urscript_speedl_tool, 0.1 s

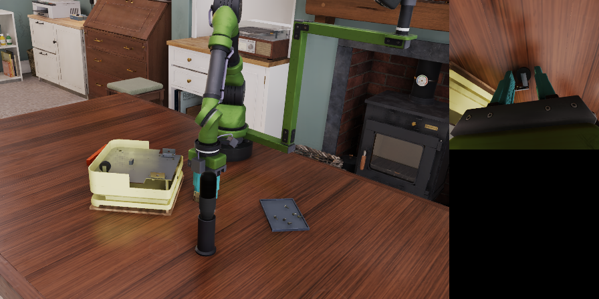R -23 581 1033, 0 100 0, 79 0 -61, 40. Camera 1362, 2 40 92, 100 -5 0

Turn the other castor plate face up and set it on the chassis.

speedl(in_tool([-0.001, 0.002, 0.006, 0.00, 0.00, 0.00]), a=5)
rq_move(147)
